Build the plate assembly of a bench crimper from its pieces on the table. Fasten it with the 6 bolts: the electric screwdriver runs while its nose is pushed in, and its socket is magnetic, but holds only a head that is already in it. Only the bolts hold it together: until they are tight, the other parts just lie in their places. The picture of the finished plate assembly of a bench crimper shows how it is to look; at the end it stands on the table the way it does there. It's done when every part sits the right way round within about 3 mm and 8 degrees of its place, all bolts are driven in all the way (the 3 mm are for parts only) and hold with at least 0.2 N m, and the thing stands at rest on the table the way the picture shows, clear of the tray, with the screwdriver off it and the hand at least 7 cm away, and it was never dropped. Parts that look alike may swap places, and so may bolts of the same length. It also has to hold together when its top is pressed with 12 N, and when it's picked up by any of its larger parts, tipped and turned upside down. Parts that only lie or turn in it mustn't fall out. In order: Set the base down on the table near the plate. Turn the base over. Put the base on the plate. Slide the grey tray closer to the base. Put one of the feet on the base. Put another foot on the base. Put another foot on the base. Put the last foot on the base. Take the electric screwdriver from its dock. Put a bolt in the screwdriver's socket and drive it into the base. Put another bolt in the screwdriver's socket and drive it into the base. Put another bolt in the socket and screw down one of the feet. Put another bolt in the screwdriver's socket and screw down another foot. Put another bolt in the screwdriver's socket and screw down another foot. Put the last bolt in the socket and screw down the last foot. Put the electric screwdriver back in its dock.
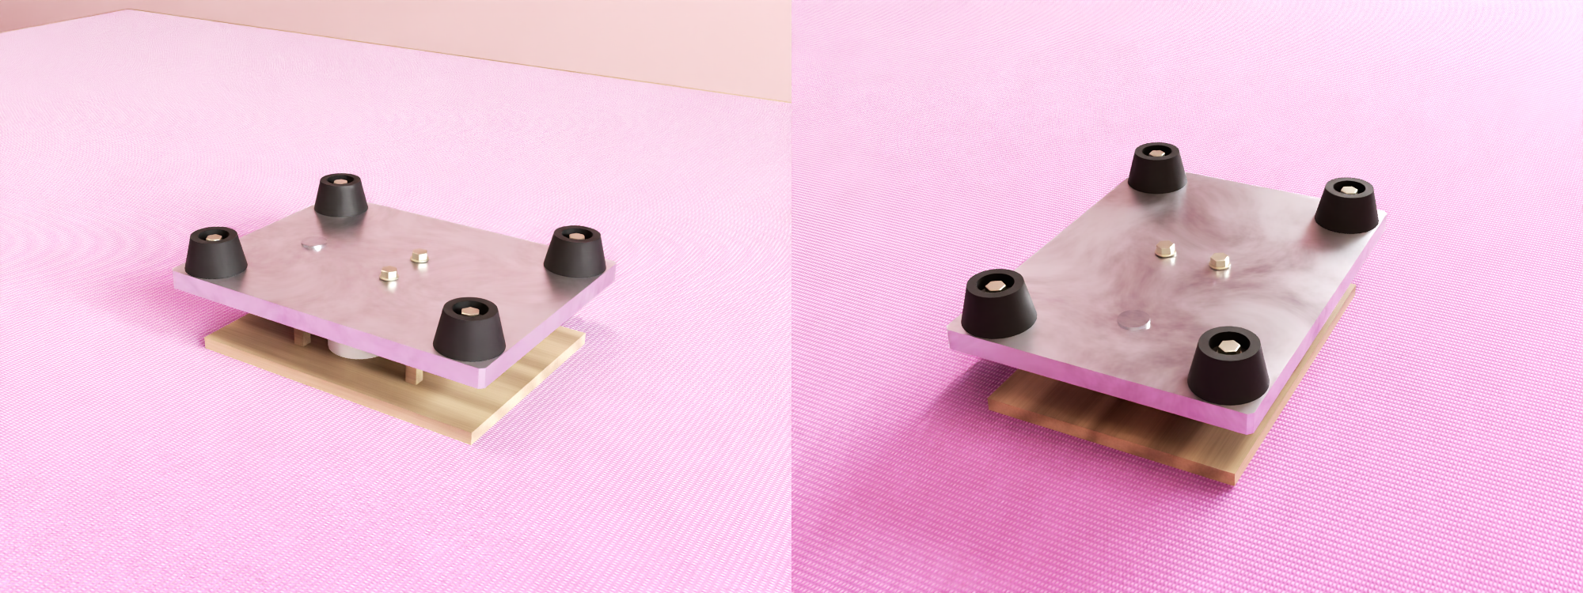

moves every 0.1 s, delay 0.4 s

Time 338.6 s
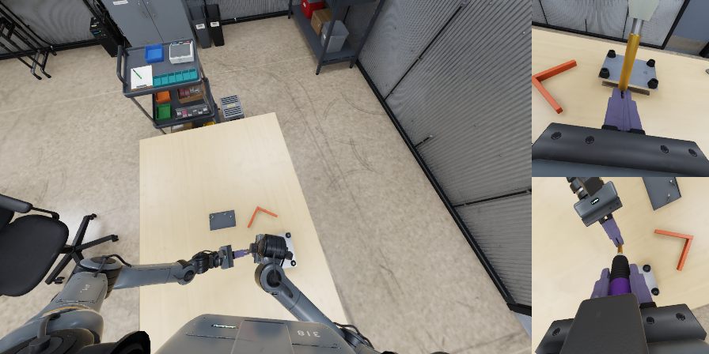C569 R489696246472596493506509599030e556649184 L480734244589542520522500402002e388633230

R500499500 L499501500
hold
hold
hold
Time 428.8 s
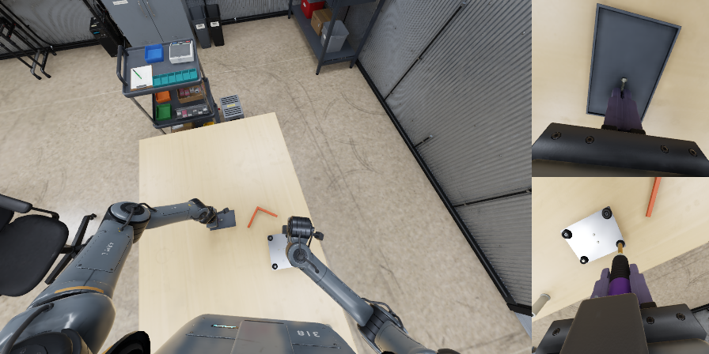C569 R527704264500600500507500600030e579649198 L430763284500600501521500402003e405624265

hold
hold
hold
hold
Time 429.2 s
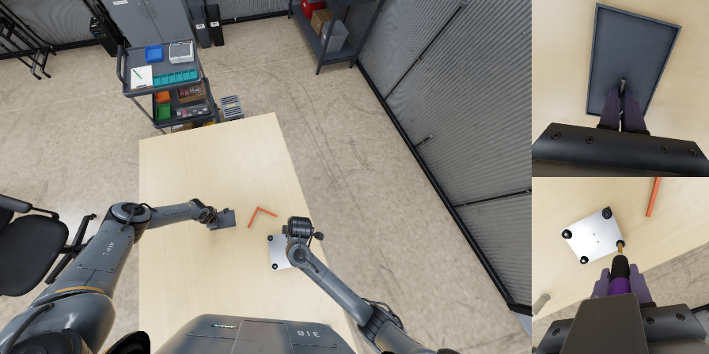C569 R527704264500600500507500600030e578649198 L430763284500600501521500402010e405624265

hold
hold
hold
hold
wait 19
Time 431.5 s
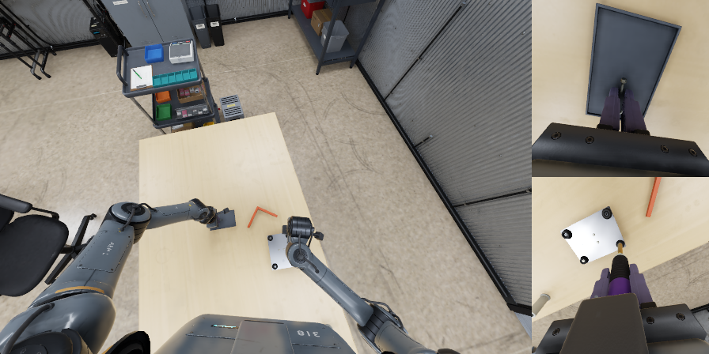C569 R527704264500600500507500600030e578649198 L430763284500600501521500402010e405624265

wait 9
L500498500
L500490501
L500480501
L499471501
L501467501
L501471502
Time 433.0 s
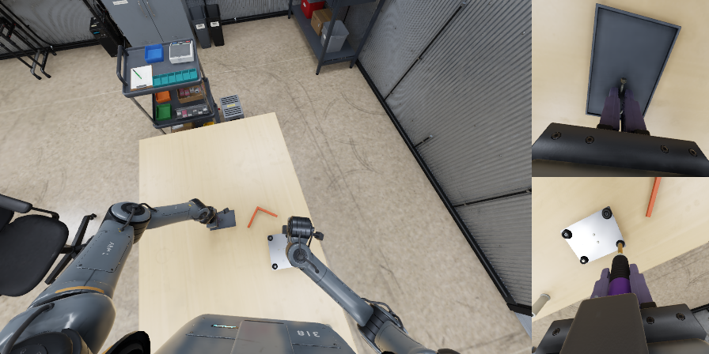C569 R527704264500600500507500600030e578649198 L430763284500600501521500402010e405623265

L501480501
L501490500
hold
hold
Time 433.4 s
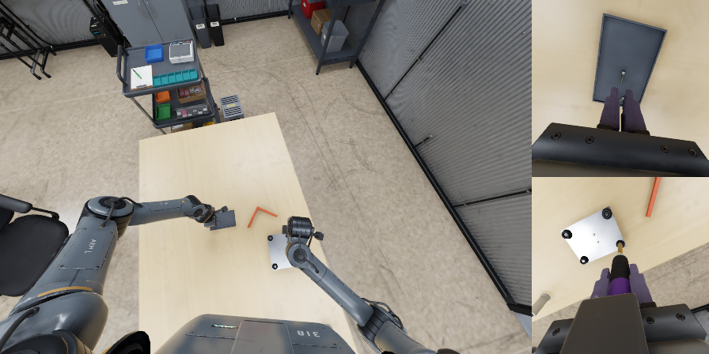C569 R527704264500600500507500600030e578649198 L430751285500600501521501402010e396615268

hold
hold
hold
hold
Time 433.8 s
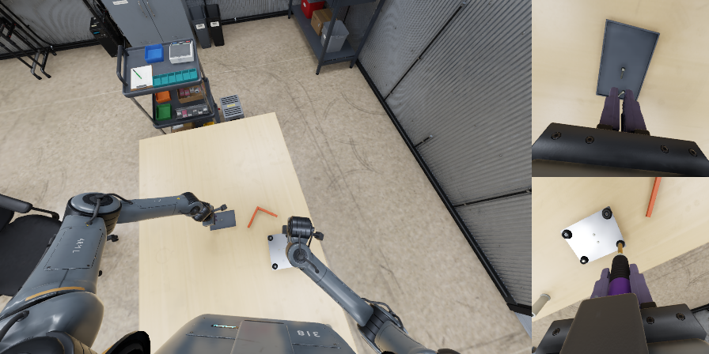C569 R527704264500600500507500600030e578649198 L431745285500600501521501402010e393611268

hold
hold
hold
hold
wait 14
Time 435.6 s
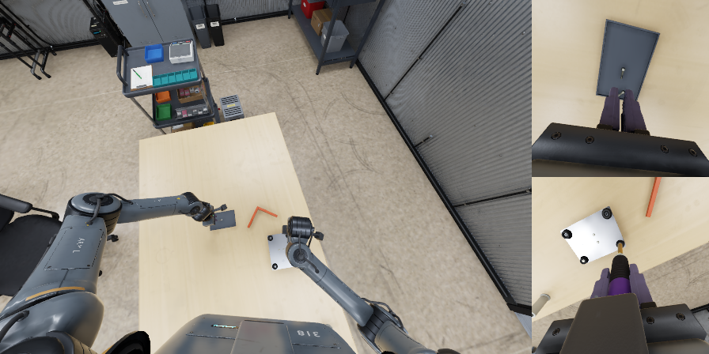C569 R527704264500600500507500600030e578649198 L431745285500600501521500402010e393611268

hold
hold
hold
hold
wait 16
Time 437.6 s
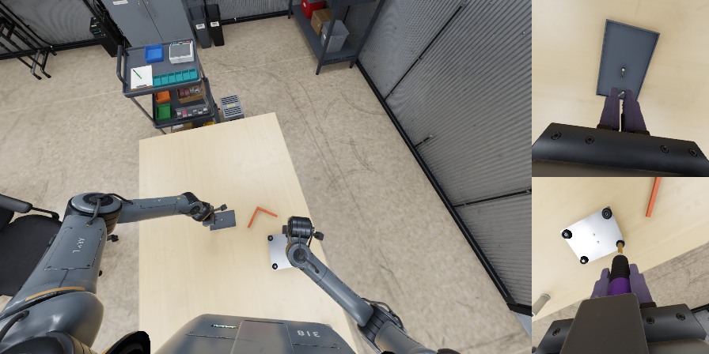C569 R527704264500600500507500600030e578649198 L431745285500600501521500402010e393611268

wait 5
R502502500 L501505500500500500505
R507507500 L504517500
R510510499 L506528500
R508509498 L505533500
R504506499 L501529500500500500497
R501505501 L500520500
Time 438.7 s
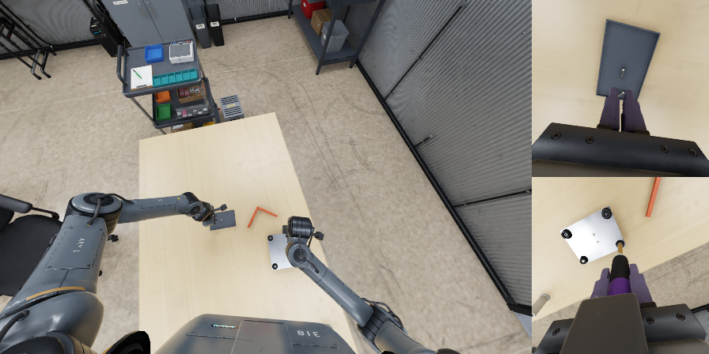C569 R527704264500600500507500600030e578649198 L431746285500600501521500402010e394612268

R500505501 L500511500
R500506500 L499506500501500500507
R501504500 L499504500501500500514
R500501500 L499503500
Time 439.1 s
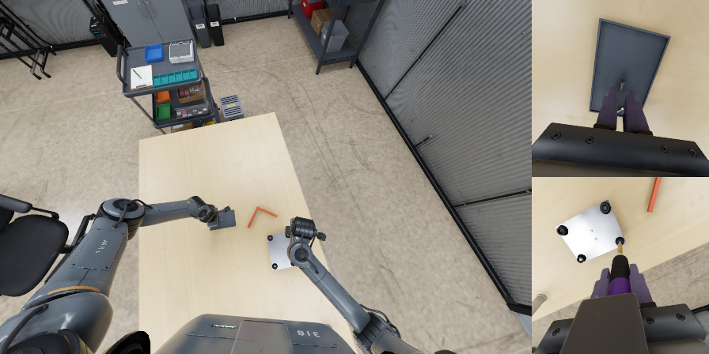C569 R530708264500600500507500600030e574649193 L433759285501600500521500402015e403621267

R500500500 L500502500
L500501500500500501495
hold
hold
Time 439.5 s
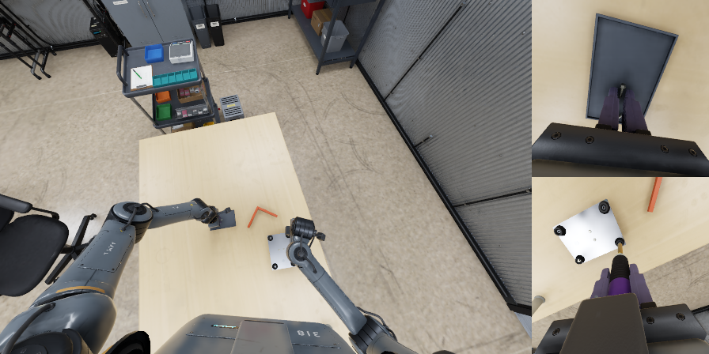C569 R531711264500600500507500600030e571650191 L432763285501600501521501402012e406624265

hold
hold
hold
hold
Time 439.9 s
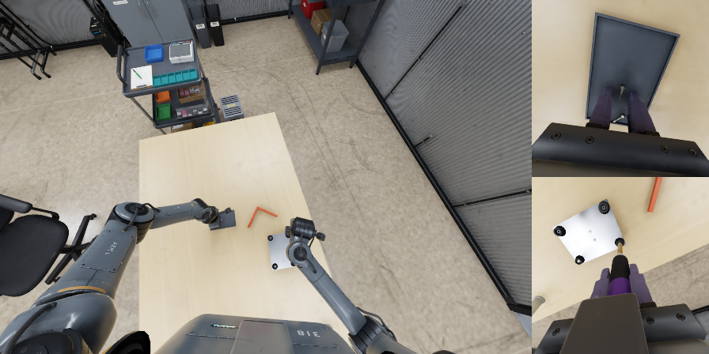C569 R530711264500600500507500600030e571650191 L432764285500600501521501402026e407625265

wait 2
L500500501500500500488
R500502501
R500504501 L500501500
R500504500
R500503500
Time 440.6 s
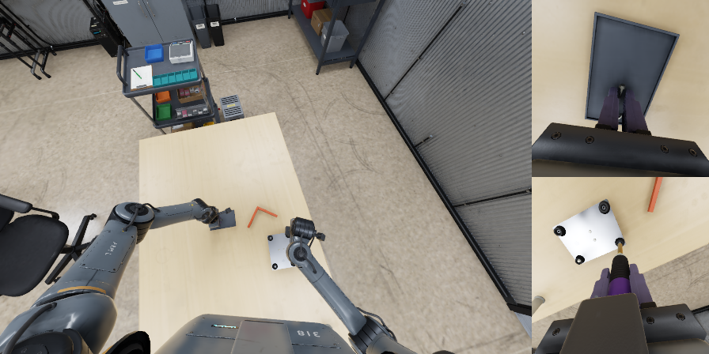C569 R530711264500600500507500600030e571650191 L432764285500600501521501402012e407625265

R500502500
R500502500
hold
hold
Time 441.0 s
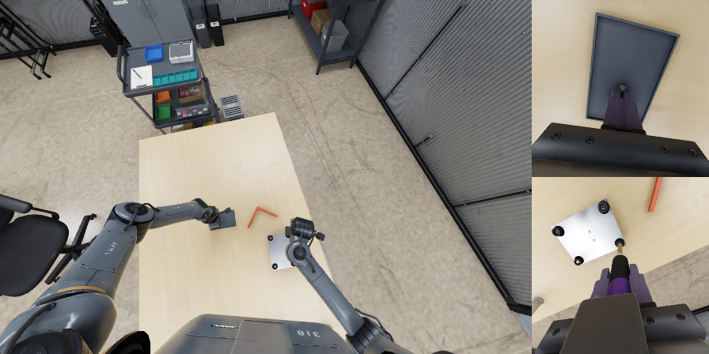C569 R531713264500600500507500600030e569650190 L432763285500600501521501402003e407624265

R501501499
hold
hold
hold
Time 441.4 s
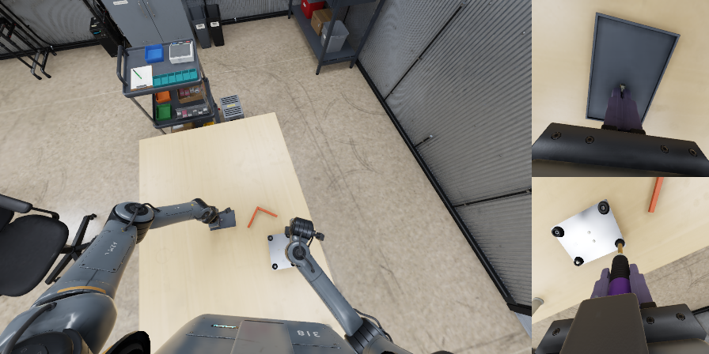C569 R530713264500600500507500600030e569650190 L432763285500600501521501402003e407625265

hold
hold
hold
hold
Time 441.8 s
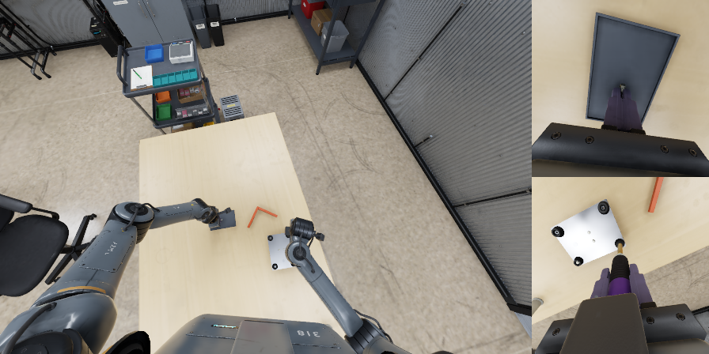C569 R530713264500600500507500600030e568650189 L432763285500600501521501402003e407624265

hold
hold
hold
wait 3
R500501499
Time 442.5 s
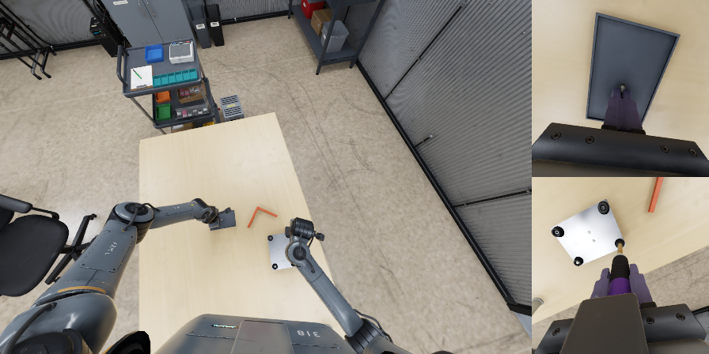C569 R530713264500600500507500600030e568650189 L432763285500600501521501402003e407624265

R501501498
R501501497
hold
hold
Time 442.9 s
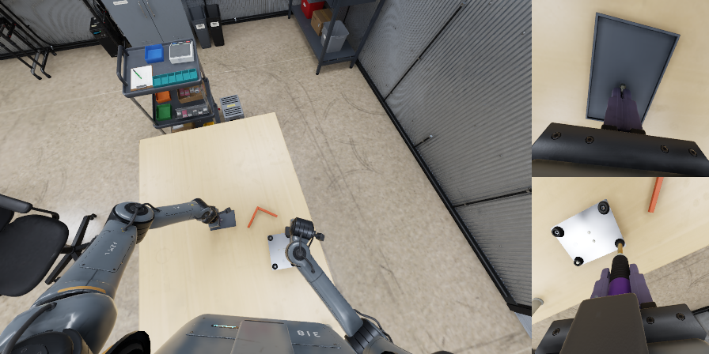C569 R530713264500600500507500600030e569650189 L432763285500600501521501402003e407624265

R500500499499500499500
R500500501
R501500503
hold
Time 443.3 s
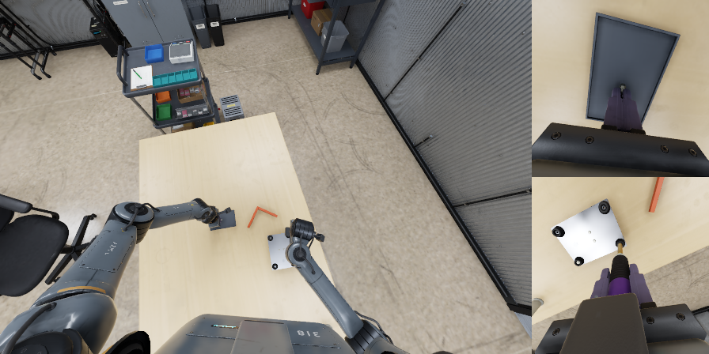C569 R530713264500600500507500600030e568650188 L432763285500600501521501402003e407624265

hold
hold
hold
hold
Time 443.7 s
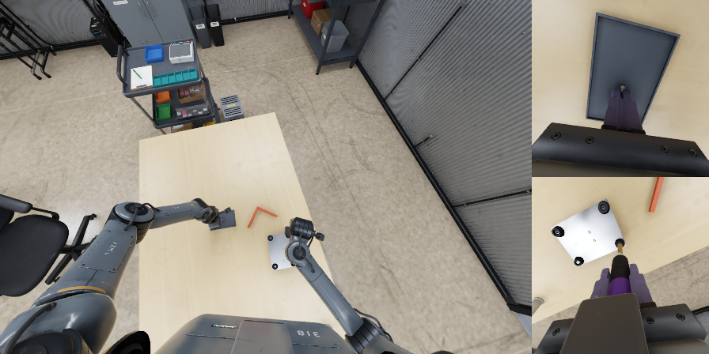C569 R530713264500600499507501600030e569650190 L432763285500600501521501402003e407624265

hold
hold
hold
hold
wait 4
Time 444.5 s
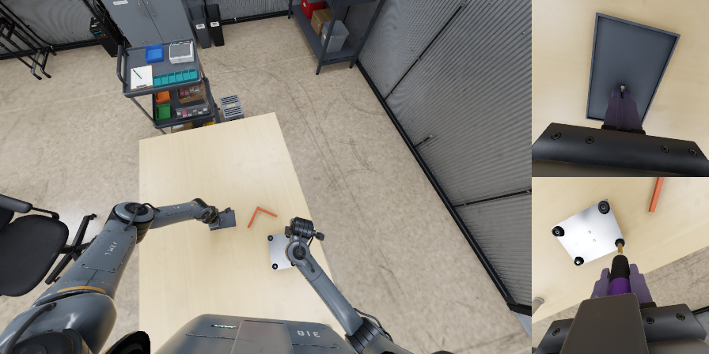C569 R530713264500600499507501600030e569650190 L432763285500600501521501402003e407624265

hold
hold
hold
hold
hold
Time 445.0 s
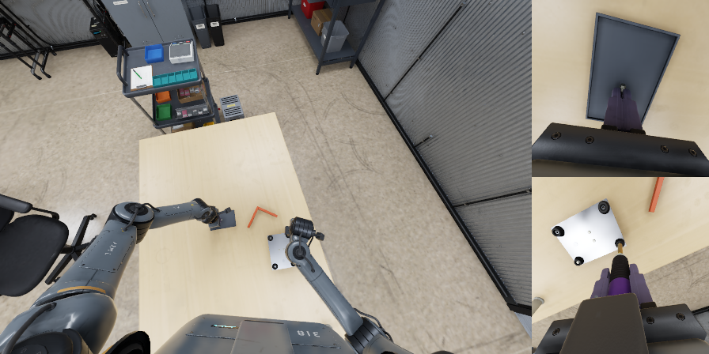C569 R530713264500600499507501600030e569650190 L432763285500600501521501402003e407624265

hold
L500498499
R501502500 L501485499
R501504499 L504471498500500499500
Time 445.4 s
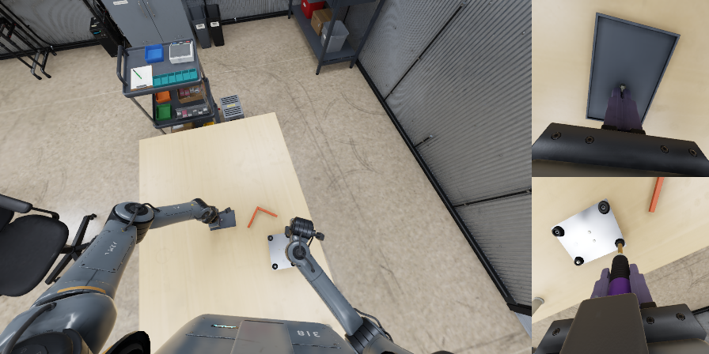C569 R530713264500600499507501600030e569650190 L432763285500600501521501402003e407624265

R501506499 L513465496502499496500
R502507499 L525468490503498493500
R502506499 L538480486504496490500
L547491485506495488500
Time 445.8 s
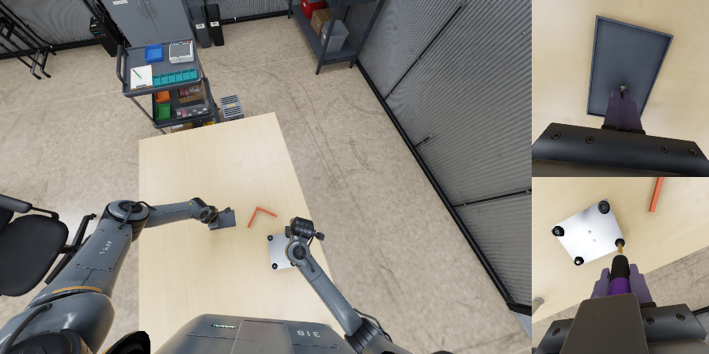C569 R530713264500600499507501600030e568650190 L433759285500600501521501402003e404622266

L550497483506495487500
L550498483506496487500
R502505499 L549498484506496487500
R502505499 L549498484506495486500
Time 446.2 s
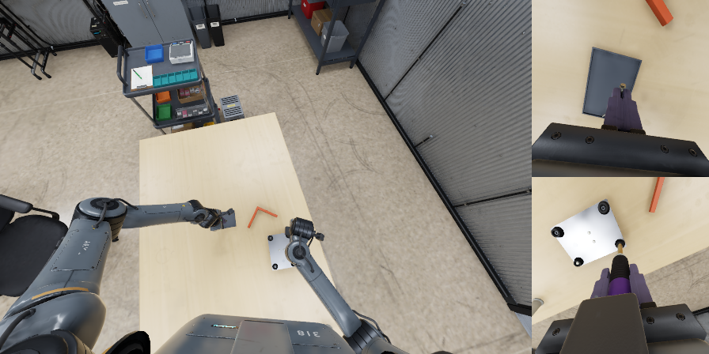C569 R530714264499600499507501600030e567650189 L445747281511599507525504403003e394615266

L549498483505495486500
R502505499 L549497483505496486500
L550496484505496486500
L550495484505496486500
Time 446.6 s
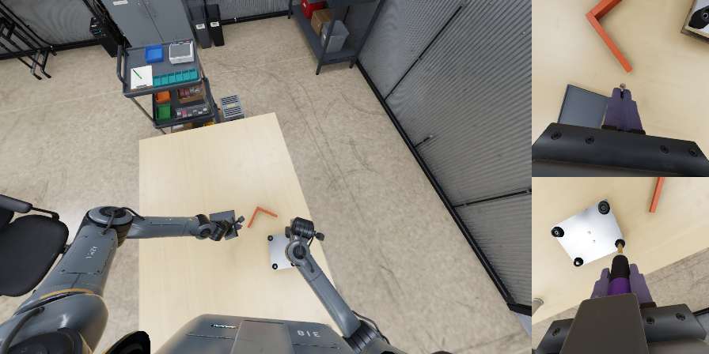C569 R531715264499600499507501600030e566650188 L467746274529594517533507406003e396621262

R502505498 L550495484505496486500
R501505498 L549495484505496487500
L548495483504496486500e528520484
L545495483504497487500
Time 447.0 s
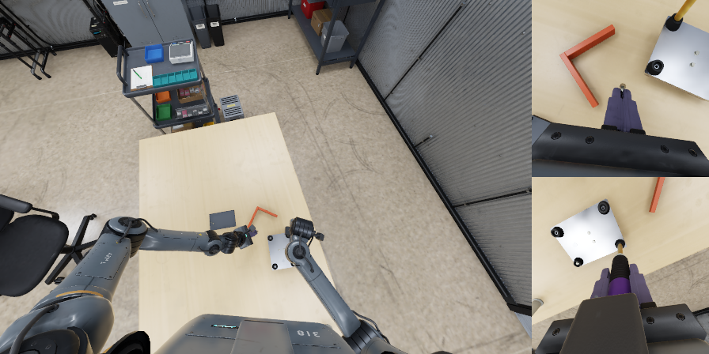C569 R530715264499600499507501600030e566650188 L489744267547584526541506409003e401629256

R501505498 L536496486503498489500
L525497489502498492500
R501505498 L512499495
R502506499 L504500498
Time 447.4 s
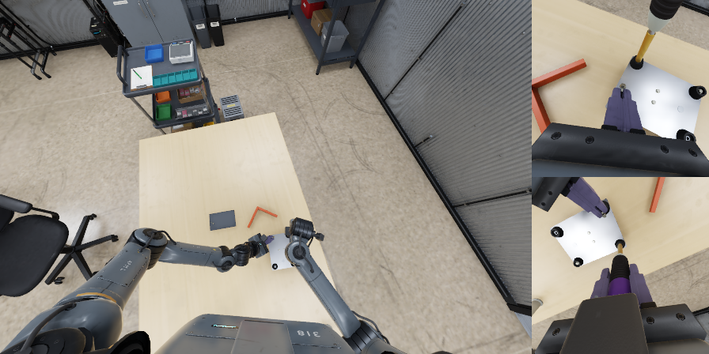C569 R530715264499600499507501600030e566650188 L511742260561571535547503412003e412638249

hold
hold
hold
R501506498
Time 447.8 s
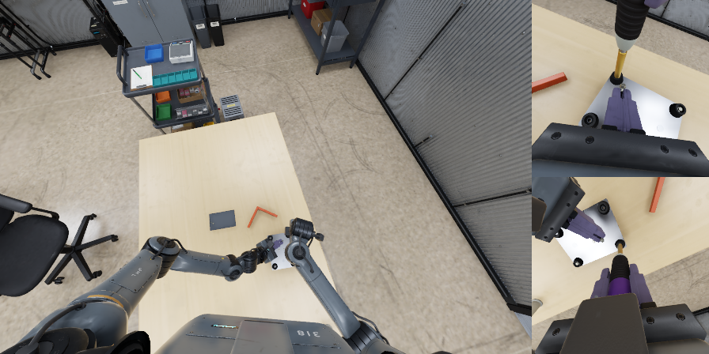C569 R530715264500600500507500600030e566650188 L520741256566564538549501413003e420643244

hold
hold
hold
hold
